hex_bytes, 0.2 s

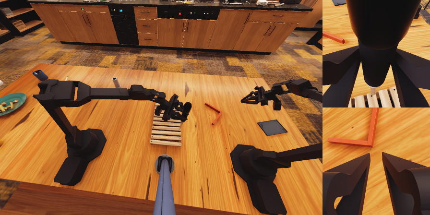R 509 516 422, -56 80 19, 51 16 84, 14. L 122 463 282, 84 44 -31, -35 0 -94, 29. Camera 659, 0 81 59, 100 0 0

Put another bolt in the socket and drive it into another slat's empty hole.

6359037037176F4960BF87FC7FE802800800800A0B
